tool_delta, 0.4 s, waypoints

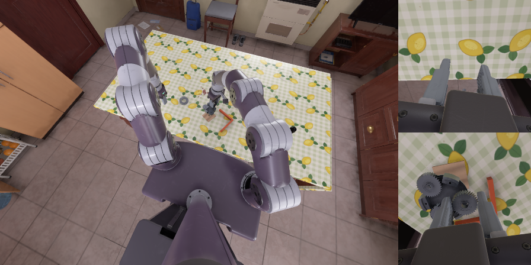R 100 736 502, -1 100 1, 76 0 65, 37. L -237 711 506, 0 100 1, 84 0 -54, 43. Base. Camera 874, 0 93 37, 100 0 0

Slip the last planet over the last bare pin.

R500500503500500500463 L500500500 B500500500
